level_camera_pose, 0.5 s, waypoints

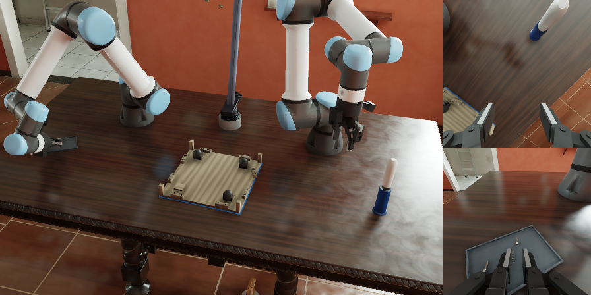R -669 1029 1561, 14 50 85, 99 0 -16, 15. L 380 779 1198, 0 100 1, 43 1 -90, 63. Camera 1075, 0 56 83, 100 -1 0
R333757640514550585599500484015 L595695549500600501543501410063

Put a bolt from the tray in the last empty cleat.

R334760649515550585599500483011
